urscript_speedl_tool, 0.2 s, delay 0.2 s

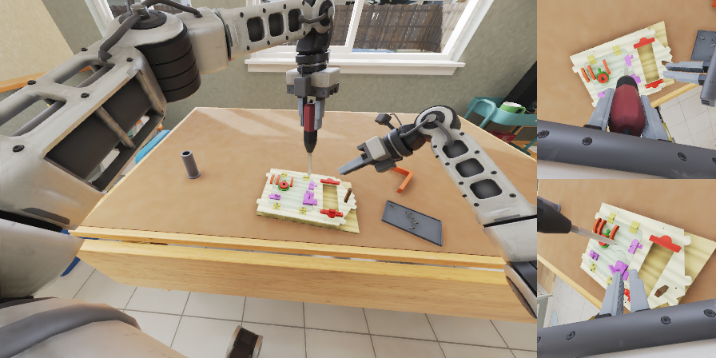R 216 320 393, -58 77 26, 78 44 45, 10. L 110 204 447, 13 99 -4, 71 -12 -70, 34. Base. Head 20 42. Camera 457, 0 67 74, 100 0 0

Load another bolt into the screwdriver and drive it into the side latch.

speedl(in_tool([-0.047, 0.109, -0.098, -0.45, -0.07, 1.58]), a=5) # right
rq_move(232) # right
speedl(in_tool([0.006, 0.017, 0.073, 0.04, -0.03, 0.00]), a=5) # left
rq_move(254) # left
set_base([0.000, 0.000, 0.00])
set_head([0.00, 0.00])
